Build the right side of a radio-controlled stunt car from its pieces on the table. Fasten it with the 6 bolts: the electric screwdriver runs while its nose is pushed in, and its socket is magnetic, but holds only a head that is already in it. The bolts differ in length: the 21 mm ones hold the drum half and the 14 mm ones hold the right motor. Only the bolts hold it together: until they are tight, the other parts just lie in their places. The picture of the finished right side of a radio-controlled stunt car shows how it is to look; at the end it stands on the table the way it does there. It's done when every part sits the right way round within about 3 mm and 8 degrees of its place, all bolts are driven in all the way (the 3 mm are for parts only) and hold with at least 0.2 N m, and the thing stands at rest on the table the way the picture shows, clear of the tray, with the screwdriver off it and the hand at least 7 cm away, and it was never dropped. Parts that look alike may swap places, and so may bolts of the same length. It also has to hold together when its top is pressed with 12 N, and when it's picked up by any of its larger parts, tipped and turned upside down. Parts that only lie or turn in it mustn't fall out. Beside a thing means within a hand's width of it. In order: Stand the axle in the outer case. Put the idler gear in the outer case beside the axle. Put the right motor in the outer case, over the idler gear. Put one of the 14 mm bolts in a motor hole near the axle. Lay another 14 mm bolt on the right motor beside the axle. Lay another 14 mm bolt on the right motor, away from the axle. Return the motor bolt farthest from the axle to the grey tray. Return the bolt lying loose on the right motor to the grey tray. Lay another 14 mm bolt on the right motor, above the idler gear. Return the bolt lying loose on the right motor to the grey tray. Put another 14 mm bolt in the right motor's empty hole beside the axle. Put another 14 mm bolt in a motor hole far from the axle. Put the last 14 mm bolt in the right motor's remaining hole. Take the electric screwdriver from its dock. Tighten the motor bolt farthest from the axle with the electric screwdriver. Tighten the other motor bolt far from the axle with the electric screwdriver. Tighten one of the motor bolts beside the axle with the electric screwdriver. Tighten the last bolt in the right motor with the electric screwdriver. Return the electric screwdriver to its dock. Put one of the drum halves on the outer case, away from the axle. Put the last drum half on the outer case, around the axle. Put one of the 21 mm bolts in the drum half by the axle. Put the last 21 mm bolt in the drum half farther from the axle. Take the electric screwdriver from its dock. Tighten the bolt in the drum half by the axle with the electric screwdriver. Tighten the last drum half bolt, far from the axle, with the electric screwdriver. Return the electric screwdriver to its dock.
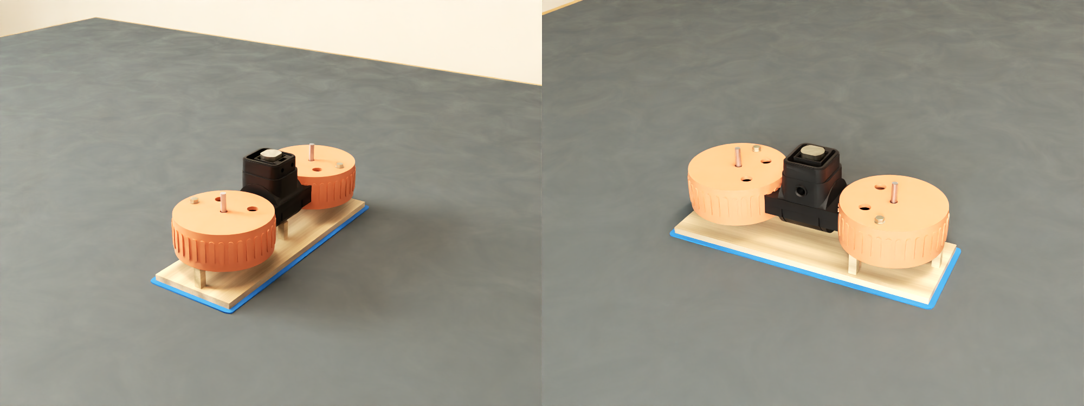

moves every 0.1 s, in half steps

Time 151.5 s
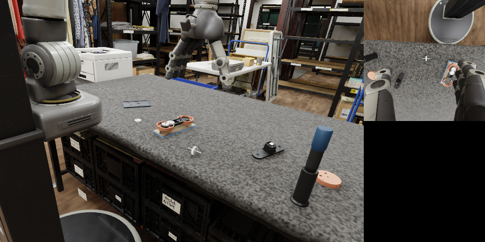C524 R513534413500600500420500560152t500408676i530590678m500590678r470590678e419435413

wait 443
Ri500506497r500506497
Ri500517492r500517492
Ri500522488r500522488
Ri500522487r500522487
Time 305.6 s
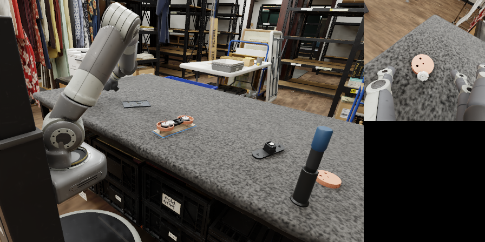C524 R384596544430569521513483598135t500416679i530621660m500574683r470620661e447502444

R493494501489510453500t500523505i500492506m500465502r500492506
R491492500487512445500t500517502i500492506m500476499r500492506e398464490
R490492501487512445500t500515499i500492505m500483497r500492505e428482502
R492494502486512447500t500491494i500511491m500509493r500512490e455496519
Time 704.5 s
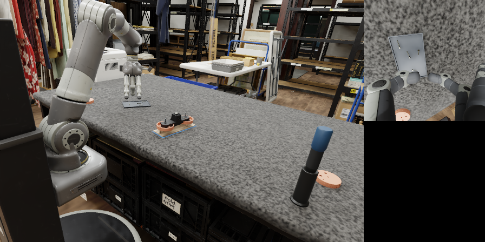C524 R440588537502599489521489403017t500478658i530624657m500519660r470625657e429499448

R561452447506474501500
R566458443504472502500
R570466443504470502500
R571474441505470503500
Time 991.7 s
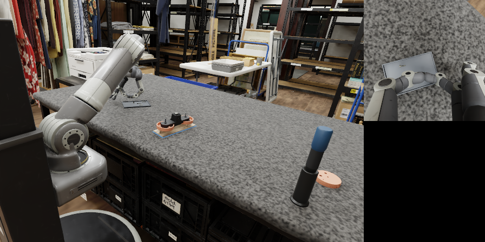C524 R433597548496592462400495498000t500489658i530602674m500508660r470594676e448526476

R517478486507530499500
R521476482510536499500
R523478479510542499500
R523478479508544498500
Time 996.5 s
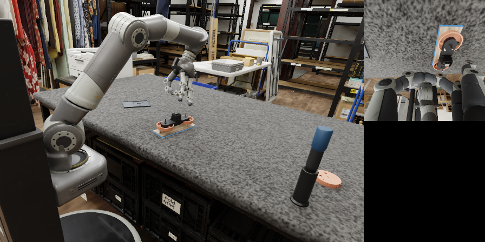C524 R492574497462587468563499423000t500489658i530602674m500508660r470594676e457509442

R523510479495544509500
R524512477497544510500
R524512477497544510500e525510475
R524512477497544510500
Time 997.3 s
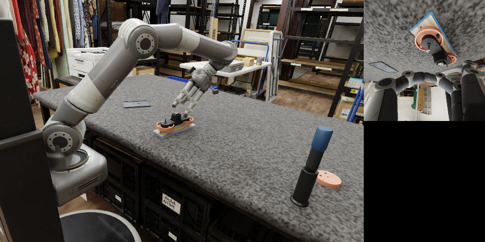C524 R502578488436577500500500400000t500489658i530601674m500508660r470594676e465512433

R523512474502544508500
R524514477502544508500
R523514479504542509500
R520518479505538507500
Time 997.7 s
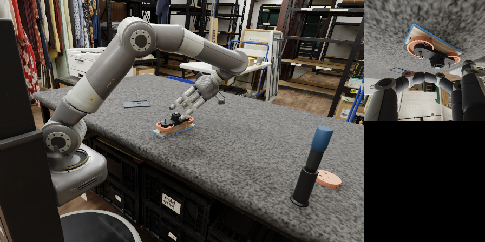C524 R507581484434572523467500406000t500489658i530601674m500508660r470594676e465511428

R515522481503532506500
R510526485503524504500
R508530490502518501500e499498486
R503530495502510501500
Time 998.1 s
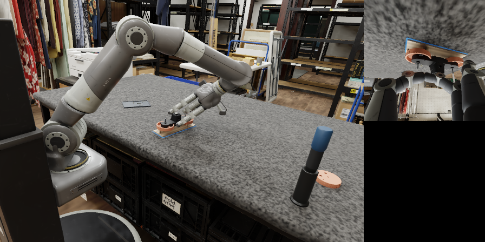C524 R510587481438569537449501414000t500489658i530601674m500508660r470594676e464510424

R501528498500504500500
R500522500
R500514500
R501508498500500500500
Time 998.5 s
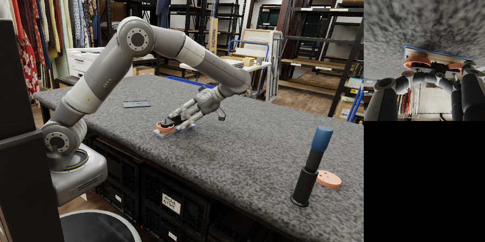C524 R510592480438569538448501415000t500489658i530601674m500508660r470594676e465510424

hold
hold
hold
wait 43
R499502502
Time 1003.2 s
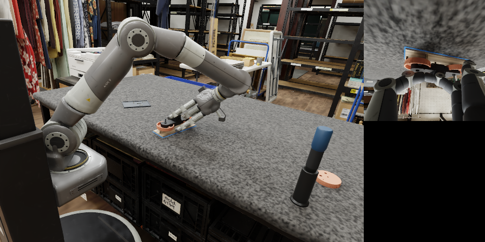C524 R510593480438569538448501415000t500489658i530601674m500508660r470594676e465511424

R499504502
R496504503
R496504503
R496504503
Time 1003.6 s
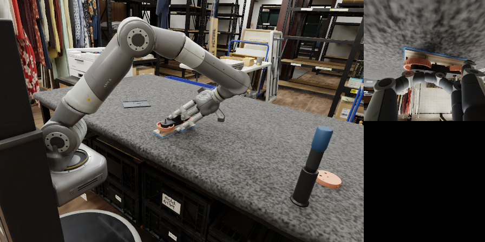C524 R510593481438569538448501415000t500489658i530601674m500508660r470594676e465511424

R497504501
hold
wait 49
R501500498
hold
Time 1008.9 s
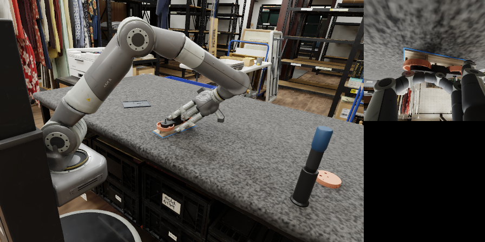C524 R509594481438569538448501415000t500489658i530601674m500508660r470594676e465511425

hold
hold
hold
hold
hold
hold
hold
hold
hold
hold
R499500502
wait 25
R498500499
hold
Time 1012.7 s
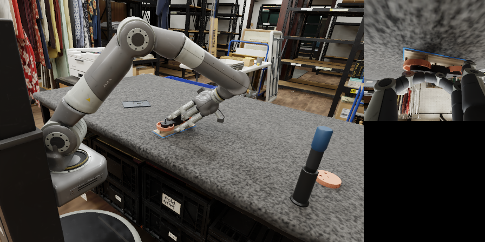C524 R509594481438569538448501415000t500489658i530601674m500508660r470594676e465510425

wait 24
R502498501
hold
hold
hold
hold
hold
hold
hold
hold
hold
hold
hold
hold
hold
hold
R497500501
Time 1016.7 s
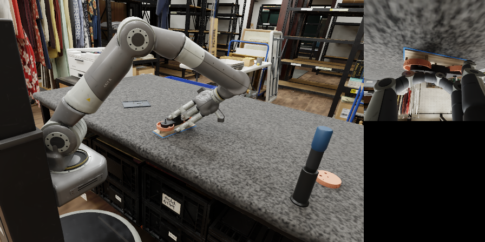C524 R509594481438569538448501415000t500489658i530601674m500508660r470594676e465511425

hold
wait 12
R503500499
hold
hold
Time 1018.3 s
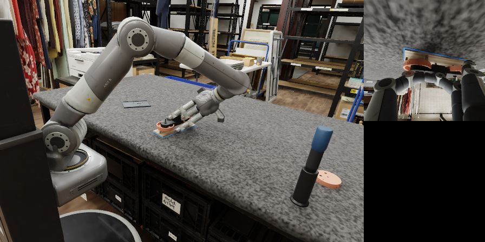C524 R509594481438569538448501415000t500489658i530601674m500508660r470594676e465511425

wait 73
R498500499
hold
R500500500
hold
hold
hold
hold
hold
hold
hold
hold
hold
hold
hold
hold
hold
hold
hold
hold
hold
hold
hold
hold
hold
R498502499
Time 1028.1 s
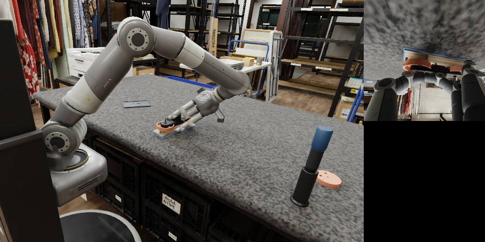C524 R509594481438569538448501415000t500489658i530601674m500508660r470594676e465511425

R498506499
R500506500
hold
hold
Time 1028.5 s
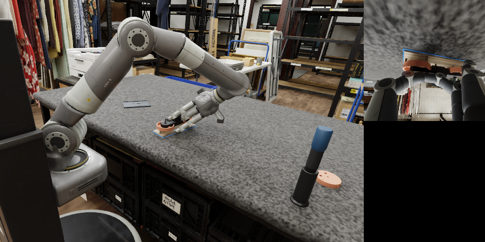C524 R509595481438569538448501415000t500489658i530601674m500508660r470594676e465511425

hold
hold
hold
hold
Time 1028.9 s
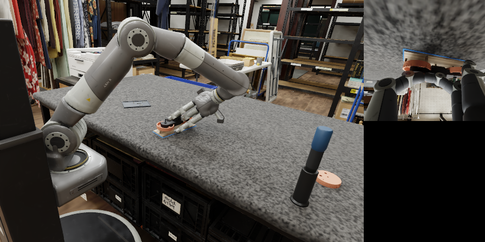C524 R509595481438569538448501415000t500489658i530601674m500508660r470594676e465511425

hold
hold
hold
hold
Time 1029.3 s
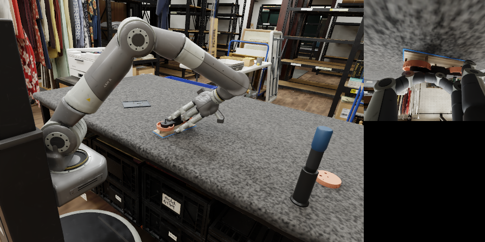C524 R509595481438569538448501415000t500489658i530601674m500508660r470594676e465511425

hold
hold
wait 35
Rt500506496i500513491m500491494r500512494
Rt500501499i500512492m500498499r500520489
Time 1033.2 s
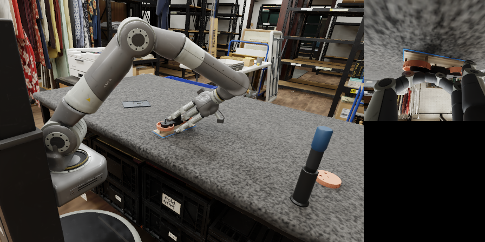C524 R509595481438569538448501415000t500489658i530603673m500508660r470597675e465511425

Rt500496500i500519487m500505500r500520488
Rr500517488
Ri500509493r500512491
Ri500505496
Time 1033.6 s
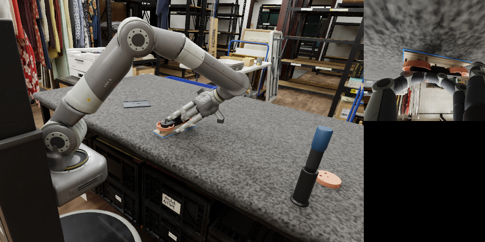C524 R509595481438569538448501415003t500486657i530617664m500512660r470620661e465511425

Rt500498500i500505496
Ri500505496
Rt500498501i500505496
hold
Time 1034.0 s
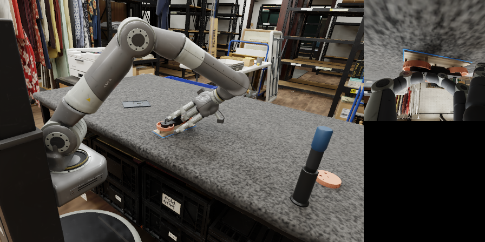C524 R509595481438569538448501415005t500485657i530622660m500513660r470623658e465511425

hold
R500498500
R500494500
R502488501497500496500
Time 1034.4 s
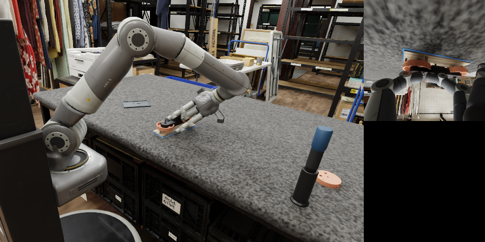C524 R509594481438569538448501415005t500484658i530624658m500513660r470623658e465511425

R502482501494500490500t500501500r500501499
R500480500493500487500i500501499
R499480497493500487500
R501486498494502490500
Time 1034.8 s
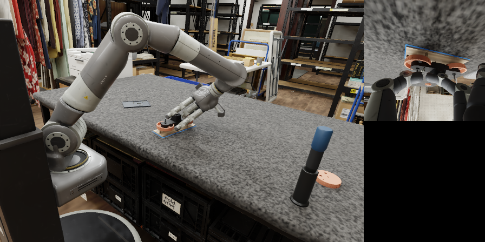C524 R510590481444575535448501415005t500485658i530624657m500513660r470624657e460507425

R500492500495500493500
R500496500
R502498501498500499500
hold
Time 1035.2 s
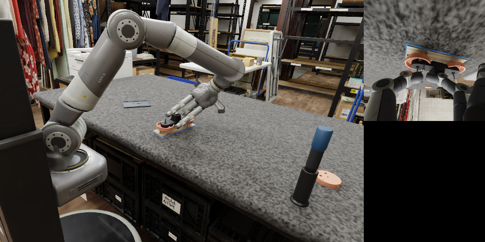C524 R510589481447578533447501415004t500485658i530625657m500513660r470624657e458506426

hold
hold
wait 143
R500494500
R500488500500496500500
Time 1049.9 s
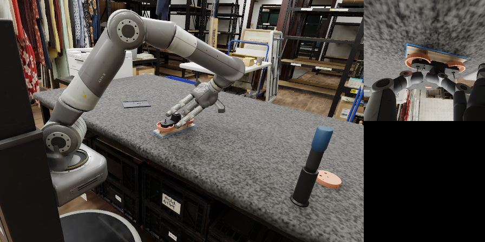C524 R510588481447578533448500415004t500485658i530625657m500513660r470624657e458506426

R499484502499490497500
R499486502498482492500t500499500m500501500
R498484504498472487500
R496486503497462485500t500498500m500502500
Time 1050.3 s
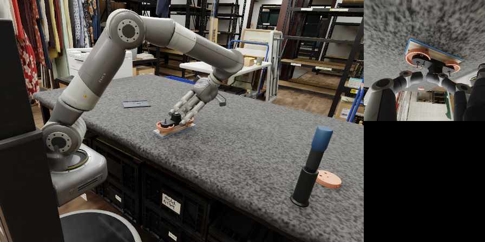C524 R510585481448582523463503407006t500484658i530625657m500514660r470624657e457506427

R495490504497452480500m500501500e496506511
R494496506498446478500t500498500m500502500
R494500506500444475500m500501500
R494502503503442474500t500498500m500502500
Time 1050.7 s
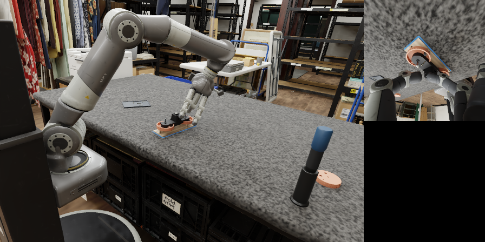C524 R509585481458591503505506400009t500483658i530625657m500515660r470624657e455506429

R492502502506440476500
R495502504510440478500t500498500m500502500
R494502503513442477500
R492502502516444479500t500498500
